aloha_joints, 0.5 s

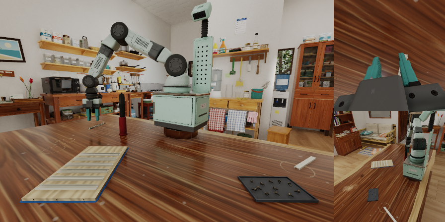R joints 67 55 10 98 -16 29 -86, 251 -467 73, 0 0 -100, 62 -78 0, 38. Camera 739 405 270, -82 -55 -16, -56 83 1
[1.173, 0.952, 0.169, 1.708, -0.278, 0.505, -1.503, 0.41]

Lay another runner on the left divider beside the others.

[1.297, 1.078, 0.121, 1.508, -0.201, 0.571, -1.444, 0.41]
